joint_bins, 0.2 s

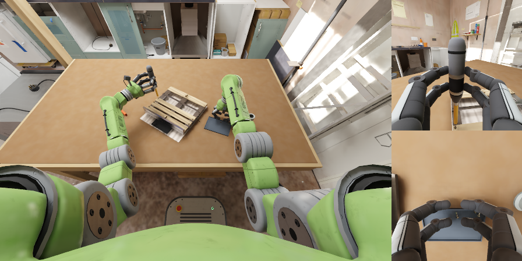R joints -4 12 69 15 39 -117 153, 602 -160 783, 2 0 -100, -33 -94 0, 16, tips 18 -17 131, 18 14 131, -18 15 131, -18 -17 131. L joints 24 18 36 41 109 -75 26, 746 246 946, 77 -64 0, -64 -77 -1, 23, tips 18 19 146, 18 -20 146, -18 -20 146, -18 19 145. Torso joints 603. Base. Head 0 58. Camera 104 1 1435, 53 0 -85, 0 -100 0

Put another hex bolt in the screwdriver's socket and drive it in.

128 129 126 128 127 129 127 24 128 130 128 128 128 128 128 128 128 128 129 128 128 128 128 128 128 128 128 17 128 128 128 128 128 128 128 128 128 128 128 128 128 128 128 128 128 128
